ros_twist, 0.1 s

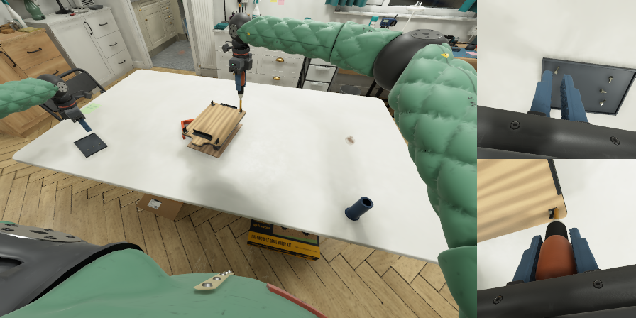R 867 197 220, -1 -1 -100, 97 -26 -1, 34. L 596 893 54, -1 1 -100, -52 -85 0, 13. Camera 138 28 597, 63 15 -76, 24 -97 0

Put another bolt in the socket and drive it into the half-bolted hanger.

right_twist: {linear: {x: 0.000, y: 0.000, z: 0.000}, angular: {x: 0.00, y: 0.00, z: 0.00}}
right_gripper: {position: 0.000}
left_twist: {linear: {x: 0.000, y: 0.000, z: 0.000}, angular: {x: 0.00, y: 0.00, z: 0.00}}
left_gripper: {position: 0.013}
